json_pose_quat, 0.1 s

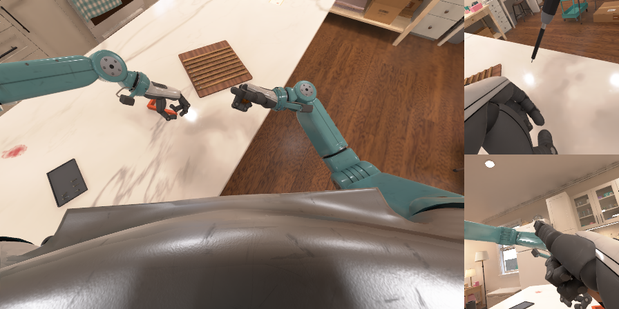R 382 -16 205, -59 75 -29, 53 63 57, 0, tips 66 94 79, 22 38 60, 5 35 57. L 472 161 93, -30 -7 -95, -52 85 10, 2, tips 18 -34 106, 18 -60 108, 7 -43 74. Base. Head -4 68. Camera 135 -4 551, 37 -3 -93, -7 -100 0
{"right": {"position": [0.382, -0.016, 0.205], "rotation": [0.429, -0.107, -0.795, -0.416], "gripper": 0.000, "thumb": [0.066, 0.094, 0.079], "index": [0.022, 0.038, 0.060], "middle": [0.005, 0.035, 0.057]}, "left": {"position": [0.472, 0.161, 0.093], "rotation": [0.158, 0.274, -0.949, -0.006], "gripper": 0.002, "thumb": [0.018, -0.034, 0.106], "index": [0.018, -0.060, 0.108], "middle": [0.007, -0.043, 0.074]}, "base": [0.000, 0.000, 0.000], "head": [-0.068, 1.186]}

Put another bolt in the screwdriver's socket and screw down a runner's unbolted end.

{"right": {"position": [0.427, -0.033, 0.229], "rotation": [0.469, -0.183, -0.747, -0.433], "thumb": [0.063, 0.096, 0.079], "index": [0.023, 0.040, 0.059], "middle": [0.005, 0.039, 0.055]}}
